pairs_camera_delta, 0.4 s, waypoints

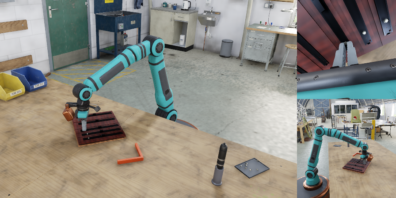R -371 168 1526, -5 92 40, 7 40 -91, 6. Base. Camera 858, 5 -90 -43

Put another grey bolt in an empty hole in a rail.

position x=+3 y=-1 z=+7 rotation rx=-2.4 ry=+46.4 rz=+21.0 grip=-1 | base forward=+0 left=+0 turn_left=+0.0
